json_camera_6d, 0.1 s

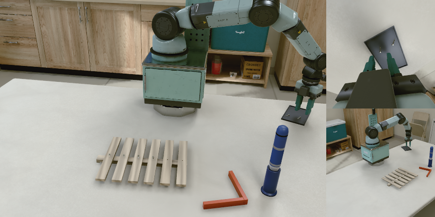R 600 4 1355, -3 89 46, -65 -37 66, 36. Camera 682, 1 -88 -47
{"arm": {"position": [0.600, 0.004, 1.355], "rotation": [-0.758, 0.279, -0.590, -0.652, -0.367, 0.663], "gripper": 0.036}}

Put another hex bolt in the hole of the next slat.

{"arm": {"position": [0.600, 0.010, 1.358], "rotation": [-0.790, 0.279, -0.546, -0.613, -0.380, 0.692], "gripper": 0.036}}
